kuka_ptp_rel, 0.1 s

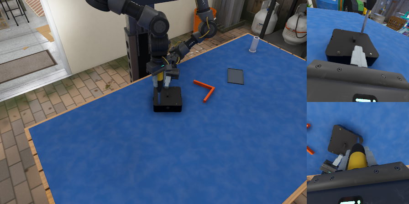R joints 94 9 -120 84 -61 6 -34, 551 -106 198, 2 0 -100, 34 -94 1, 36. L joints 25 15 -107 81 60 -18 -143, 440 -21 63, 83 -51 -20, -52 -85 1, 0. Torso joints 853. Base. Camera 1326 -391 873, -68 22 -70, 33 94 -2

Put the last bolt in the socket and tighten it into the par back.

R: PTP_REL {A1 -0.04, A2 0.10, A3 -0.05, A4 -0.04, A5 0.05, A6 -0.02, A7 -0.13}
R: GRIP(0.2)
L: GRIP(0.3)
